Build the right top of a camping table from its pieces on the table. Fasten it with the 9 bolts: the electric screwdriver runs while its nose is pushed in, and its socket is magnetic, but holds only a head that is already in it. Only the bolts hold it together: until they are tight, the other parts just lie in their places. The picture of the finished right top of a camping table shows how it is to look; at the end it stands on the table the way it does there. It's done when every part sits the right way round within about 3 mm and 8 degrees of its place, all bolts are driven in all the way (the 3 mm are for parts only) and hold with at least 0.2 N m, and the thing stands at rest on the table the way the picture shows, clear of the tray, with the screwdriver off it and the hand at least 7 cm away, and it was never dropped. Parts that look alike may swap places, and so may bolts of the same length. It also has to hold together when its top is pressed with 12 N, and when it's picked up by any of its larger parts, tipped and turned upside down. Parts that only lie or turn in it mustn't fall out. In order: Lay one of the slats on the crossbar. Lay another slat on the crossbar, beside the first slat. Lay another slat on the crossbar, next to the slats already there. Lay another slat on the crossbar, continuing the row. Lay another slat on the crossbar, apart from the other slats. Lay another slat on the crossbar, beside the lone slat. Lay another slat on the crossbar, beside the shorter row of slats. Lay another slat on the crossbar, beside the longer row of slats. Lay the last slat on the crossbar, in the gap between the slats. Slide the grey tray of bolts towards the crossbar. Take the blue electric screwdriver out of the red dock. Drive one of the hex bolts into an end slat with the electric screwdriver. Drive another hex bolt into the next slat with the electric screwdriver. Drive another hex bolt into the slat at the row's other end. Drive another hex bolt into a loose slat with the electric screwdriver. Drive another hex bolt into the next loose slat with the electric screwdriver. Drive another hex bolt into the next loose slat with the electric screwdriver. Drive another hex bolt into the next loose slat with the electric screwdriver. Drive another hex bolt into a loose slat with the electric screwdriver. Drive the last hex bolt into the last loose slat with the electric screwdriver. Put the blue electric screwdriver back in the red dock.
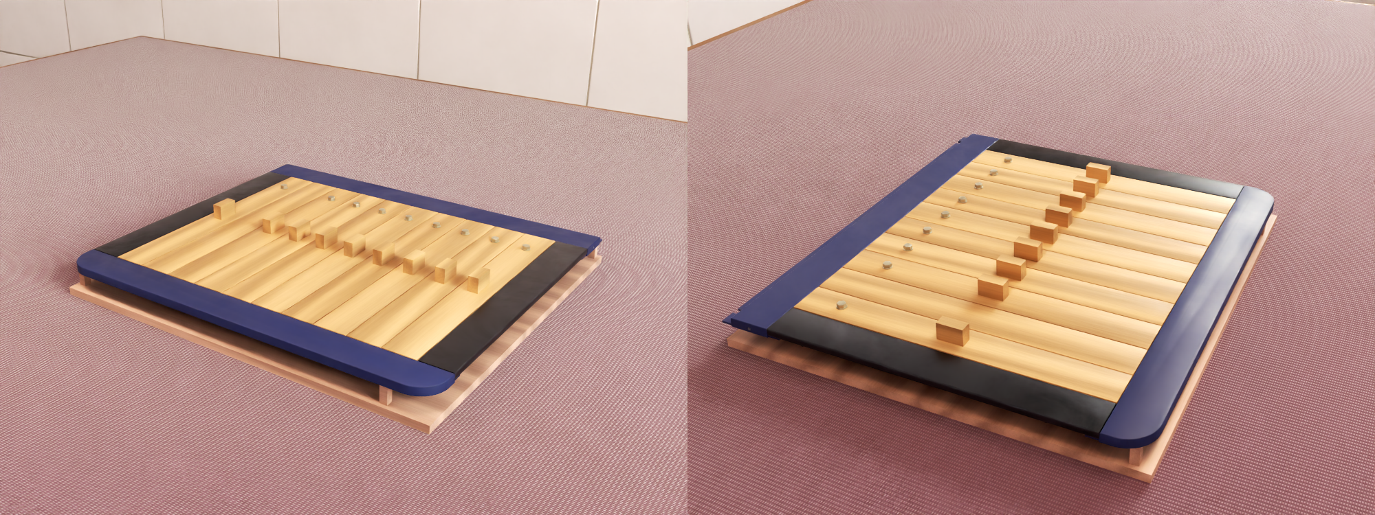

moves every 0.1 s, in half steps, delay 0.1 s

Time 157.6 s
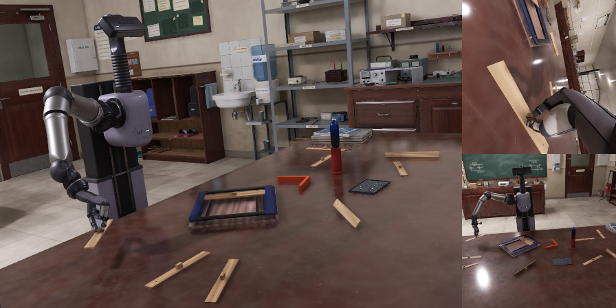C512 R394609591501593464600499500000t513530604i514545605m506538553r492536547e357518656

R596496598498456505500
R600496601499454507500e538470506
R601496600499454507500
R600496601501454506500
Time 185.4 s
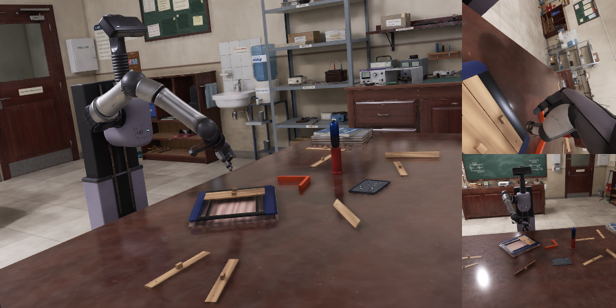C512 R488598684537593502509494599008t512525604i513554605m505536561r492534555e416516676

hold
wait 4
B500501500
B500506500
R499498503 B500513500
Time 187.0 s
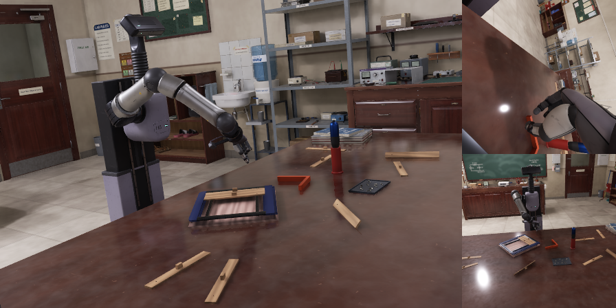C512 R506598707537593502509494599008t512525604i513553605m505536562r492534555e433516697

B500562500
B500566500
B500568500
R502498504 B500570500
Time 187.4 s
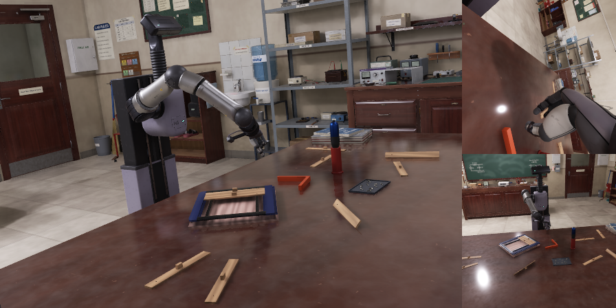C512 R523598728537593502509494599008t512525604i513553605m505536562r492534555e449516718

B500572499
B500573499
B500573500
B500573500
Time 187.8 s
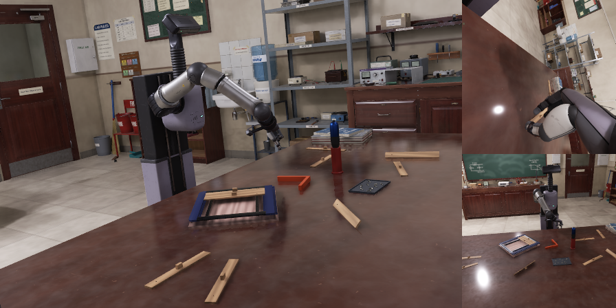C512 R542598753537593502509494599008t512525604i513553605m505536562r492534555e468516742

B500572500
B500570500
B500568500
B500565500
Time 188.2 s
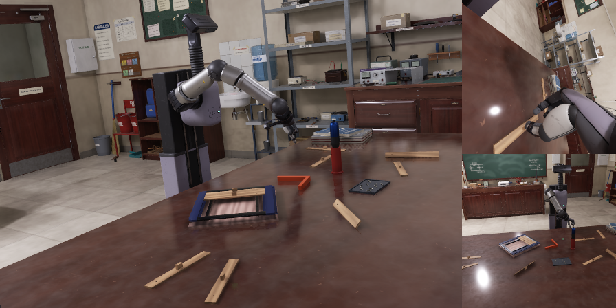C512 R561598777537593502509494599008t512525604i513553605m505536562r492534555e488516767

B499561500
B499557500
B500553500
B500549500
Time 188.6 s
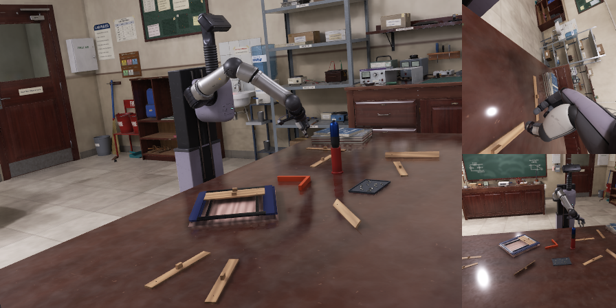C512 R577598798537593502509494599008t512525604i513553605m505536562r492534555e504516788

B500543500
B500537500
B500531500
B500525500
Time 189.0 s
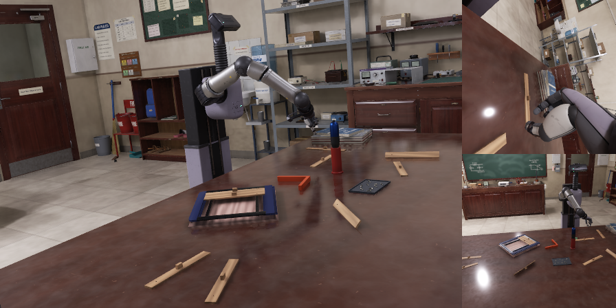C512 R589598812537593502509494599008t512525604i513554605m505536562r492534555e516516803

B500518500
B500512500
hold
hold
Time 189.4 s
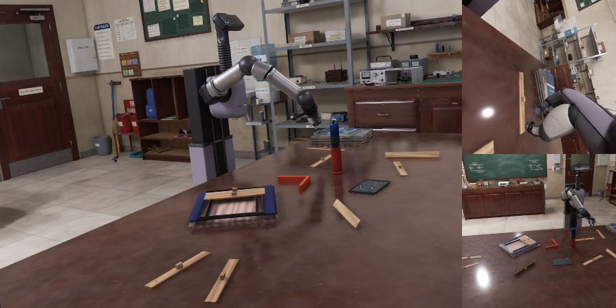C512 R593598818537593502509494599008t512525604i513553605m505536562r492534555e521516810

hold
hold
hold
hold
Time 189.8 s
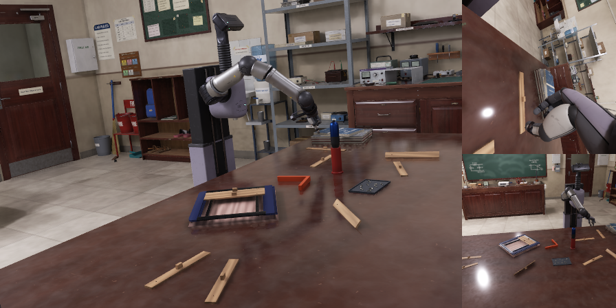C512 R593598818537593502509494599008t512525604i513553605m505536562r492534555e521516810

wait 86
R499500503
R499506507500502504500
R498514514499508512500e504508500
R501526524499514521500e508516498
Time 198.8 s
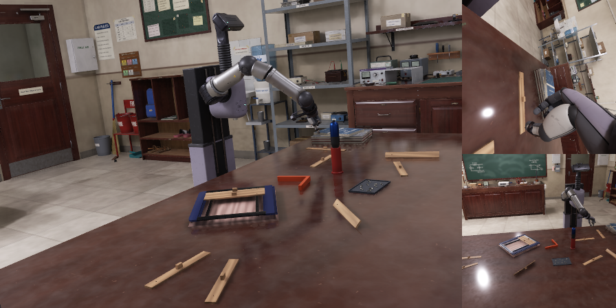C512 R593598818537593502509494599008t512525604i513553605m505536562r492534555e521516810

R502534532498520528500e510522497
R506540539495526531500e515528499
R509544547495532531500e516532501
R515544553495538531500e519536502
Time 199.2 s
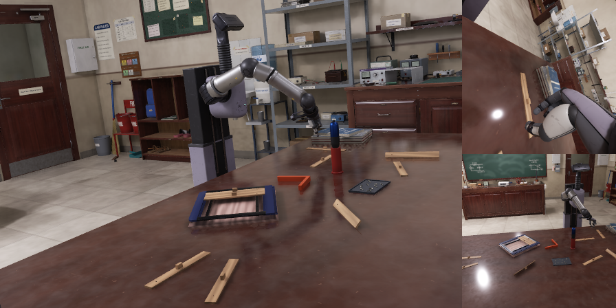C512 R593603822524597498519497598008t512525604i513553605m505536562r492534555e523519810

R523540558497542526500e519540502
R531532560499546521500e519540502
R539526561503548514500e516542501
R542518560504548509500e514540502
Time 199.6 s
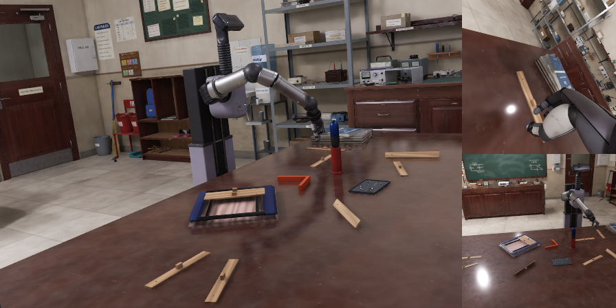C512 R596610830507599493540504592008t512525604i513553605m505536562r492534555e526525811

R543512557509546505500e512536503
R541504553510540502500e511532504
R535500545511534499500
R526496536510526497500e504520500
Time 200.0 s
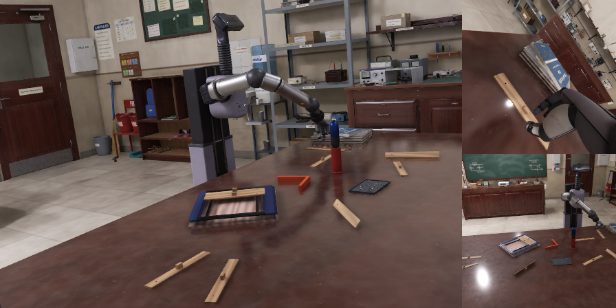C512 R602613840501600496561503579008t512525604i513553605m505536562r492534555e529531811

R516496523
R509496514504508498500
R503498505502504499500
hold
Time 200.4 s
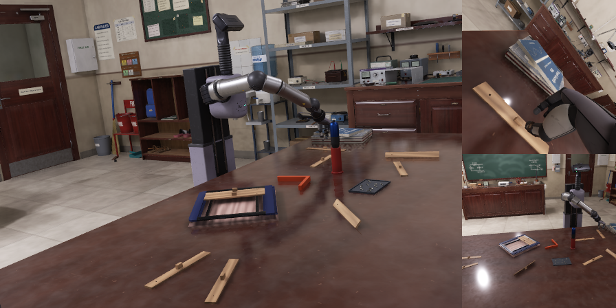C512 R606612844502600500570499572008t512525604i513553605m505536562r492534555e529533812

hold
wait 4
R500504500
R501512502
R499516503
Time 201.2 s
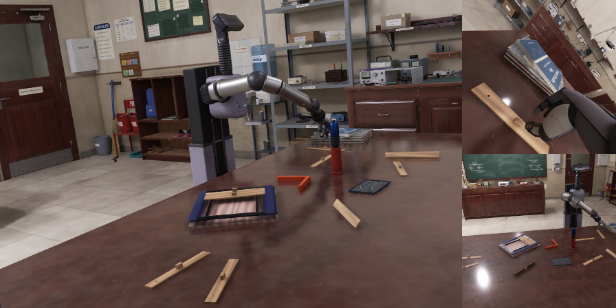C512 R606613844502600500571498571008t512525604i513553605m505536562r492534555e529534812

R499514503
hold
hold
hold
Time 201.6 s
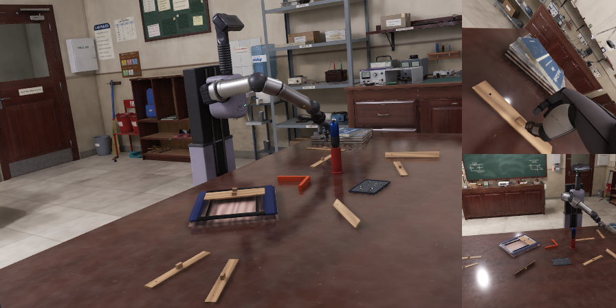C512 R606615845502600500570498571008t512525604i513553605m505536562r492534555e530535812

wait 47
R498504501
R498516501
R498528501
R496536502
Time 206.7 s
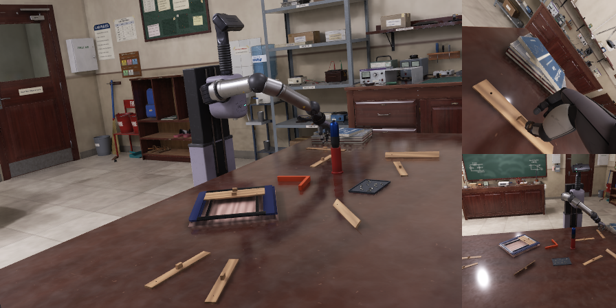C512 R606616844502600500571498571008t512525604i513553605m505536562r492534555e530536812

R496536502
R498532501
R499524503
R499514503
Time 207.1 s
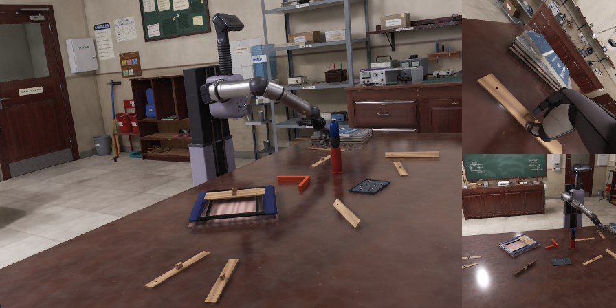C512 R606622844502600500570499571008t512525604i513553605m505536562r492534555e530540812

R499506503
hold
hold
Rt500503500i500497500
Rt500504500
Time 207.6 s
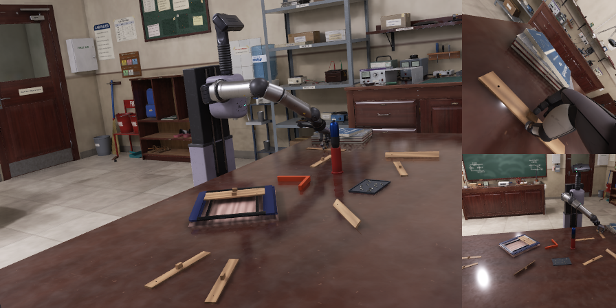C512 R606624844502600500571499571008t512525604i513553605m505536562r492534555e531542812

Ri500496500
Rt500503500i500496500
Rt500503500i500496500
Rt500503500i500496500
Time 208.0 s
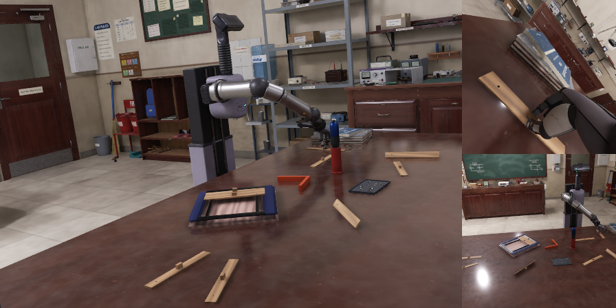C512 R606624844502600500571499571002t513529604i513549605m505536562r492534555e531542812

Rt500503500i500496500
Rt500501499i500498499
Rt501506498i501494497m500500499r500500499
Rt501510497i502490496m500500497r500500497
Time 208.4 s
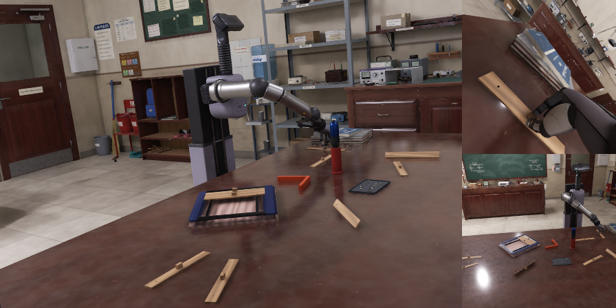C512 R606624844502600500571499571000t513530604i514547605m505536562r492534555e531541812

Rt501511496i502490496
Rm500500497
Rm500500497r500500498
Rt501510497r500500498
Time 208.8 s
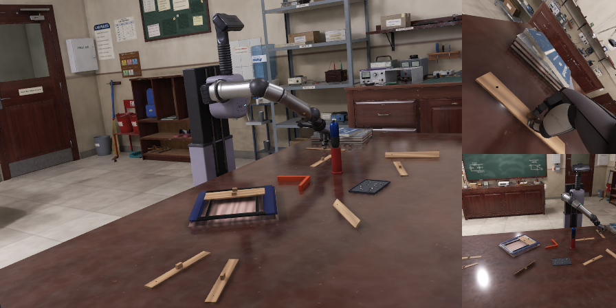C512 R606624844502600500571499571000t513531604i514546605m505536559r492534553e531542812

Rm500500497r500500498
Rr500500498
Rm500500497r500500498
Rr500500498
Rr500501498
Rt502510497m500501499
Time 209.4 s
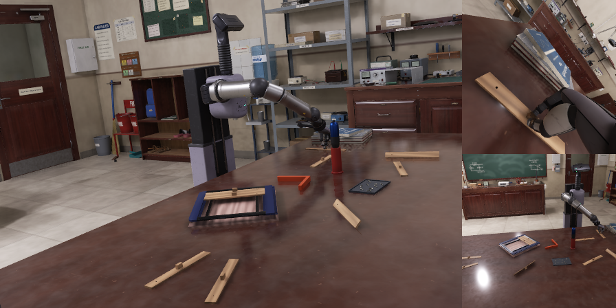C512 R606624844502600500571499571000t513531604i514546605m505537554r492534549e531542812

Rm500501499
Rr500501499
hold
hold
Rr499501499
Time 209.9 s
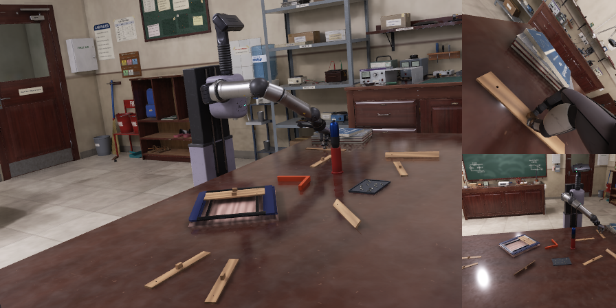C512 R606624844502600500571499571000t513531604i514546605m505538553r491536546e531542812

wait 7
R498496501
R498484501
R500468500
R501444502
R501420502t502510496
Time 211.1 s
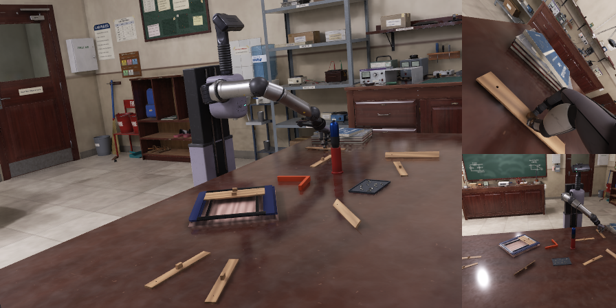C512 R606622844502600500570499571000t513531604i514546605m505538553r491536546e530540812

R501394502
R500384500
R498396501
R499422503
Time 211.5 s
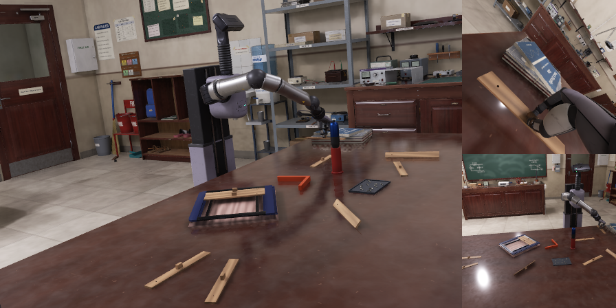C512 R606607844502600500571498571000t513531604i514546605m505538553r491536546e528530812

R499454503
hold
hold
hold
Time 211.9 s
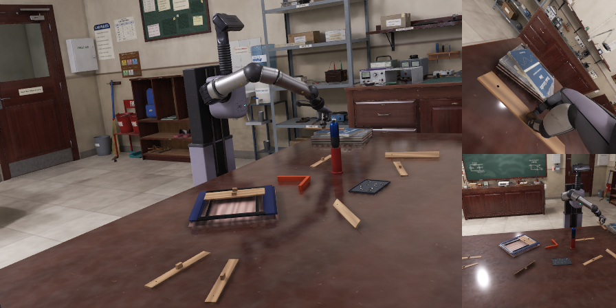C512 R606597844502600500570498571000t513531604i514546605m505538553r491536546e526524812

hold
hold
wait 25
B500499500
B500492500
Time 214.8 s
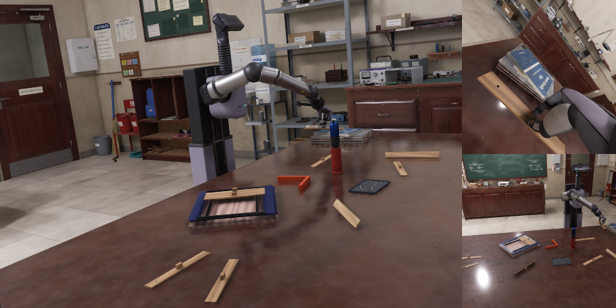C512 R606597844502600500570498571000t513531604i514546605m505538553r491536546e526524812

B500481500
B501469501
B501458501
B501449501
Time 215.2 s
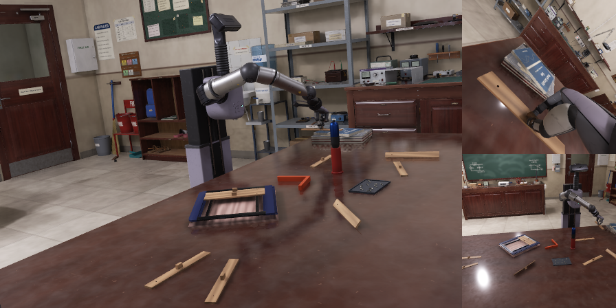C512 R601597837502600500570499571000t513531604i514546605m505538553r491536546e522524806

B501442500
B502438500
B502435501
B501434501
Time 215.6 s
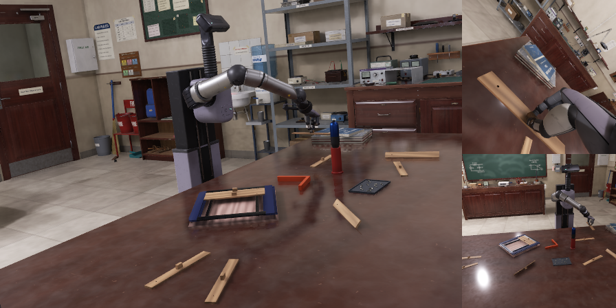C512 R585597816502600500570499571000t513531604i514546605m505538553r491536546e508524786

B501436501
B501441501
B502447501
B501456500
